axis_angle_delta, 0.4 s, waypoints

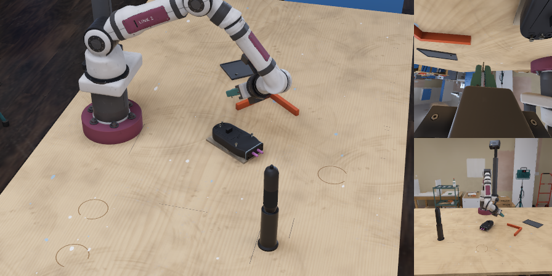R 319 124 90, -60 55 -58, -67 -74 0, 6. Camera 686 -1460 1160, -21 77 -60, 96 26 -1

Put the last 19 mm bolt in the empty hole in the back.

position: -0.5 -4.6 0.5; rotation: 0.33 0.24 -0.91 27.5; gripper: 0.0
